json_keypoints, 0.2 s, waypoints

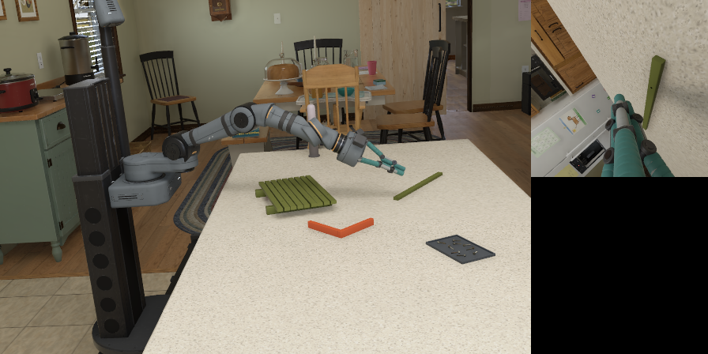R 946 -207 85, 88 -4 -47, -47 -24 -85, 3. Base. Camera 723 -2123 631, -10 96 -27, 99 8 -8
{"arm": {"points": [840.1, -202.6, 142.1, 951.0, -204.3, 94.9, 940.3, -209.9, 75.6]}, "base": [0.0, 0.0, 0.000]}

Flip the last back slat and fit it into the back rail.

{"arm": {"points": [860.1, -201.7, 117.3, 974.6, -205.5, 79.2, 963.6, -207.5, 55.4]}, "base": [0.0, 0.6, 0.000]}
